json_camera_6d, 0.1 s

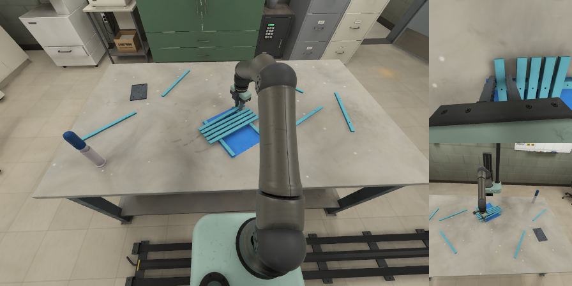R 135 -201 931, 3 56 83, 60 65 -46, 21. Base. Camera 671, 0 -57 -82
{"arm": {"position": [0.135, -0.201, 0.931], "rotation": [0.796, -0.514, 0.319, 0.604, 0.654, -0.456], "gripper": 0.021}, "base": [0.000, 0.000, 0.000]}

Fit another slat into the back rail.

{"arm": {"position": [0.136, -0.202, 0.931], "rotation": [0.796, -0.511, 0.325, 0.604, 0.631, -0.487], "gripper": 0.021}, "base": [0.000, 0.000, 0.000]}
